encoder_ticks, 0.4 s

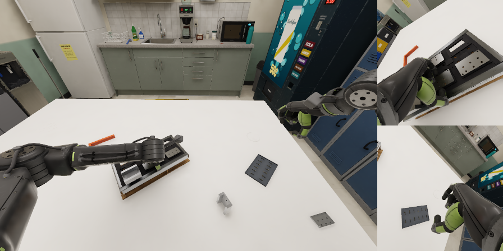R joints 80 72 -60 111 78 -78 27, 481 -327 263, 0 0 -100, 98 18 0, 28, tips 16 17 107, 16 77 108, 6 44 74, -10 40 66, -21 39 59. L joints 75 36 -93 111 40 -97 113, 483 157 58, 1 -3 -100, -81 -59 1, 25, tips 16 -19 106, 16 -74 108, 6 -44 74, -10 -40 66, -21 -39 60. Torso joints 365. Base. Head 1 39. Camera 108 0 584, 77 2 -64, 2 -100 0
2964,2868,1367,3311,2935,1161,2359,28,16,17,107,16,77,108,6,44,74,-10,40,66,-21,39,59,2897,2462,995,3314,2500,948,3331,25,16,-19,106,16,-74,108,6,-44,74,-10,-40,66,-21,-39,60,365,0,0,2048,2062,2497

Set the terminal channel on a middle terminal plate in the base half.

2964,2868,1367,3311,2935,1160,2360,28,15,17,107,16,77,108,6,44,74,-10,40,66,-21,39,59,2925,2498,1016,3351,2521,947,3289,25,16,-19,106,16,-74,108,6,-44,74,-10,-40,66,-21,-39,60,365,0,0,2048,2061,2497
